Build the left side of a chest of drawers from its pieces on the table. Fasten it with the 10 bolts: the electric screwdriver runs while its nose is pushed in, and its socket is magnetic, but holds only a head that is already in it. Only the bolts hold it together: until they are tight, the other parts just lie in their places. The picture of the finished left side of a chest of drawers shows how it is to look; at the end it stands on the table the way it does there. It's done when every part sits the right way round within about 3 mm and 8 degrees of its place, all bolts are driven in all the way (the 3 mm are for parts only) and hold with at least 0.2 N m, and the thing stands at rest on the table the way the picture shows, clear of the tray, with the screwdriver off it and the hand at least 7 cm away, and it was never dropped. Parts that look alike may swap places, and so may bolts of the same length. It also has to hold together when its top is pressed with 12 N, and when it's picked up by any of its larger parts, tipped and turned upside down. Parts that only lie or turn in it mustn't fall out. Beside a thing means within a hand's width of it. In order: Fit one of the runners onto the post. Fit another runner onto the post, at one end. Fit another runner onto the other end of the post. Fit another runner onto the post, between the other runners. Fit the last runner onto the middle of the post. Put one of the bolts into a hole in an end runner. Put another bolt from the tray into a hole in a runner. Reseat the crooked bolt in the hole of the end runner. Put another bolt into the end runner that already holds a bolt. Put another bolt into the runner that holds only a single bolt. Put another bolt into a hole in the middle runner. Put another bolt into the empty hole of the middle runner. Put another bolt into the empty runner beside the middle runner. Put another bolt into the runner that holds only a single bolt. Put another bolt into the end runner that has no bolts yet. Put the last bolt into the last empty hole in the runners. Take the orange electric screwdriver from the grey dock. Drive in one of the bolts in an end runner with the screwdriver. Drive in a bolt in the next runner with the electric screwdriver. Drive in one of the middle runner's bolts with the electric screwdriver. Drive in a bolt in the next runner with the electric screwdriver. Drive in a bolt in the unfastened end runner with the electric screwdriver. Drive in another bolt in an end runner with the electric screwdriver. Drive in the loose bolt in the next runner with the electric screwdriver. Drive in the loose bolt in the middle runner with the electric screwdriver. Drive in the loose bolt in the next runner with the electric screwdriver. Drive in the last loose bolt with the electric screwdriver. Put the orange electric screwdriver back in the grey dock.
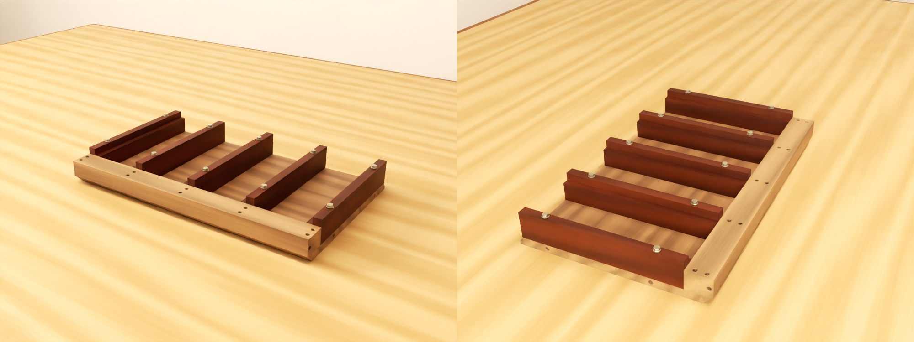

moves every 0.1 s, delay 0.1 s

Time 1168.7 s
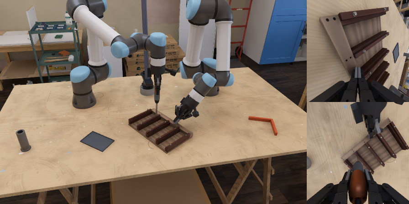C532 R508664538501600500504500400030 L534703524442578477427438471000

hold
R500505500
hold
hold
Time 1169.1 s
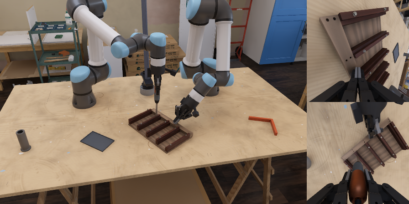C532 R508664538501600500504500400030 L534703524442578477427438471000

R499505500
hold
hold
hold
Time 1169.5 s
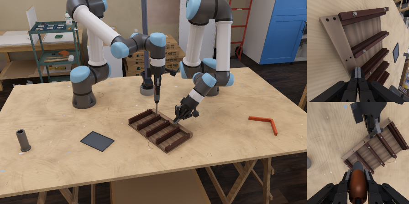C532 R508664538501600500504500400030 L534703524442578477427438471000

R500505500
hold
hold
hold
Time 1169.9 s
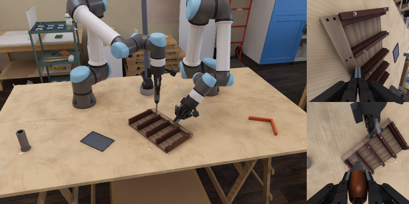C532 R508665538501600500504500400030 L534703524442578477427438471000

R500505501
hold
hold
R499505500
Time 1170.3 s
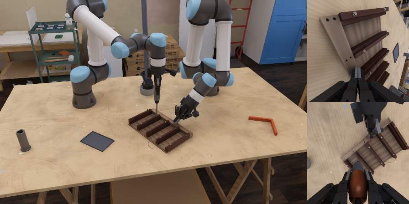C532 R508665538501600500504500400030 L534703524442578477427438471000

hold
R500505500
hold
hold
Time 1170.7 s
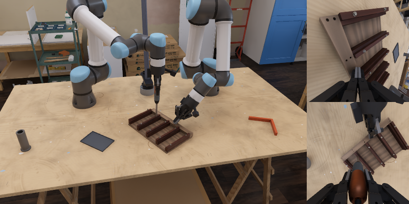C532 R508665538501600500504500400030 L534703524442578477427438471000

hold
hold
R499505500
hold
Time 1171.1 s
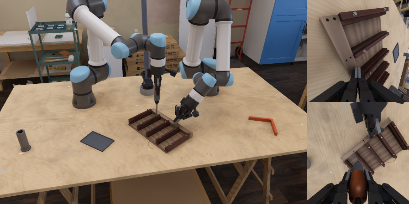C532 R508665538501600500504500400030 L534703524442578477427438471000

R500505500
hold
hold
hold
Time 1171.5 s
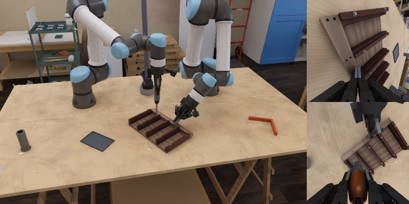C532 R508665538501600500504500400030 L534703524442578477427438471000

hold
R499505500
hold
hold
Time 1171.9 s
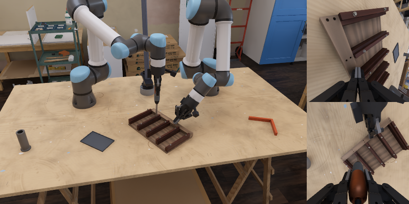C532 R508665538501600500504500400030 L534703524442578477427438471000

R500505501
hold
R500505500
hold
